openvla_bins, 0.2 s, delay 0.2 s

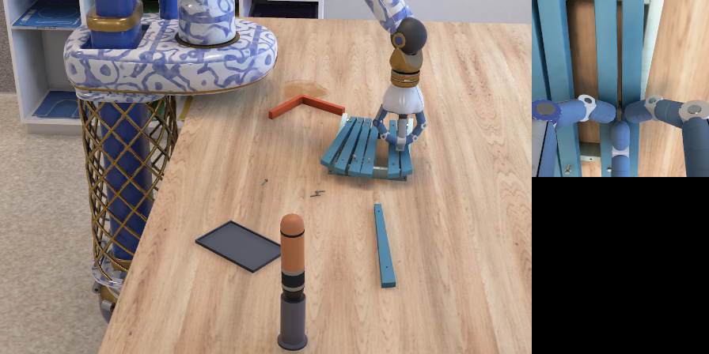R 289 -68 1926, -1 87 49, 81 29 -51, 12, tips 0 -14 132, 12 7 132, -12 7 132. Base. Camera 903, 0 -88 -48

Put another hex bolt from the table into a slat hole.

128 128 128 128 128 128 0 128 130 128 126 127 128 130 126 128 128 128 128
